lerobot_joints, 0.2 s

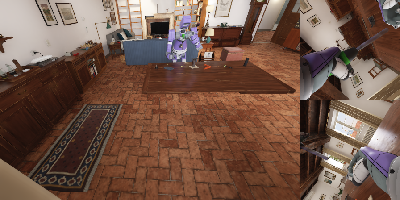R joints 31 9 -7 104 97 -28 17, 541 -46 952, 25 94 24, 97 -26 1, 0, tips 18 40 106, 20 53 107, 6 45 63, -10 43 57. L joints 88 13 -34 110 47 -64 -79, 598 -70 1182, 96 -24 -13, 26 96 13, 0, tips 16 -37 123, 18 -46 124, 6 -41 76, -10 -39 73. Torso joints 394. Base. Camera 2536 -361 1571, -80 -9 -59, -7 100 -5
{"right_j1.pos": 30.5, "right_j2.pos": 9.0, "right_j3.pos": -6.6, "right_j4.pos": 103.9, "right_j5.pos": 97.5, "right_j6.pos": -27.9, "right_j7.pos": 16.9, "right_grip.pos": 0, "right_thumb_x.pos": 18.0, "right_thumb_y.pos": 40.5, "right_thumb_z.pos": 105.6, "right_index_x.pos": 19.5, "right_index_y.pos": 53.1, "right_index_z.pos": 107.2, "right_middle_x.pos": 6.2, "right_middle_y.pos": 44.7, "right_middle_z.pos": 63.3, "right_ring_x.pos": -10.0, "right_ring_y.pos": 42.5, "right_ring_z.pos": 56.6, "left_j1.pos": 88.5, "left_j2.pos": 12.8, "left_j3.pos": -34.4, "left_j4.pos": 109.7, "left_j5.pos": 46.6, "left_j6.pos": -63.6, "left_j7.pos": -78.7, "left_grip.pos": 0, "left_thumb_x.pos": 15.7, "left_thumb_y.pos": -37.0, "left_thumb_z.pos": 123.5, "left_index_x.pos": 17.7, "left_index_y.pos": -45.6, "left_index_z.pos": 123.7, "left_middle_x.pos": 5.9, "left_middle_y.pos": -41.1, "left_middle_z.pos": 76.0, "left_ring_x.pos": -9.9, "left_ring_y.pos": -38.7, "left_ring_z.pos": 73.0, "t1.pos": 393.7, "forward.pos": 0.0, "left.pos": 0.0, "turn_left.pos": 0.0}

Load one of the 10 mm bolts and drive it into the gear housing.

{"right_j1.pos": 30.5, "right_j2.pos": 9.0, "right_j3.pos": -6.6, "right_j4.pos": 103.9, "right_j5.pos": 97.5, "right_j6.pos": -27.9, "right_j7.pos": 16.8, "right_grip.pos": 0, "right_thumb_x.pos": 18.2, "right_thumb_y.pos": 43.7, "right_thumb_z.pos": 104.0, "right_index_x.pos": 19.5, "right_index_y.pos": 49.3, "right_index_z.pos": 105.1, "right_middle_x.pos": 6.1, "right_middle_y.pos": 44.0, "right_middle_z.pos": 64.0, "right_ring_x.pos": -10.0, "right_ring_y.pos": 42.1, "right_ring_z.pos": 56.7, "left_j1.pos": 84.5, "left_j2.pos": 13.9, "left_j3.pos": -35.5, "left_j4.pos": 110.9, "left_j5.pos": 45.1, "left_j6.pos": -61.0, "left_j7.pos": -79.4, "left_grip.pos": 0, "left_thumb_x.pos": 21.7, "left_thumb_y.pos": -62.9, "left_thumb_z.pos": 112.5, "left_index_x.pos": 22.7, "left_index_y.pos": -21.6, "left_index_z.pos": 109.8, "left_middle_x.pos": 5.9, "left_middle_y.pos": -41.7, "left_middle_z.pos": 71.7, "left_ring_x.pos": -9.9, "left_ring_y.pos": -39.7, "left_ring_z.pos": 66.1, "t1.pos": 393.7, "forward.pos": 0.0, "left.pos": 0.2, "turn_left.pos": 0.0}
